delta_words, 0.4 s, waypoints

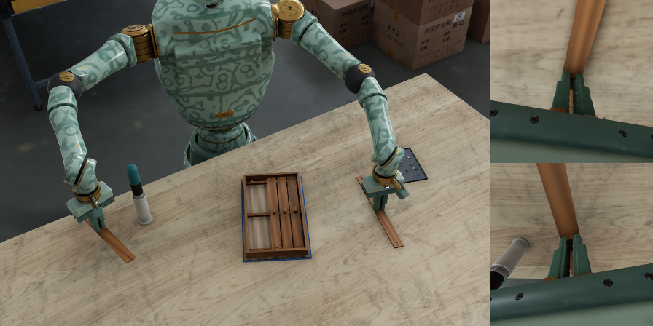R -463 1228 1052, 0 100 0, -74 0 -68, 7. L 330 1355 1197, -1 100 -1, -97 -1 -24, 7. Base. Camera 1374, -4 69 72, 100 5 0

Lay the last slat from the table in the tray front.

R right 0 close 7 L left 4 up 28 close 7 B500500500
